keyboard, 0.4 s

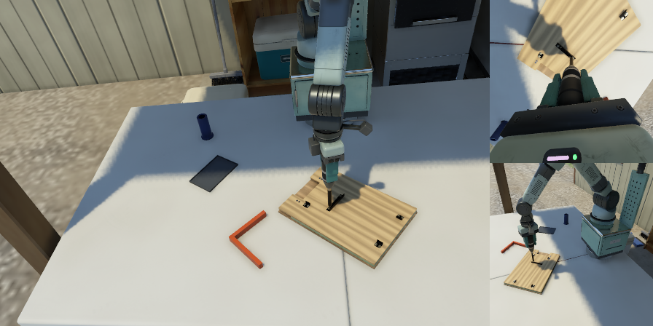R 101 726 731, 0 100 0, 13 0 -99, 36. Camera 1654, -11 67 74, 99 16 0

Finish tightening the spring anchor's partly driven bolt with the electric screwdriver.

> a2 f7 s2 x36
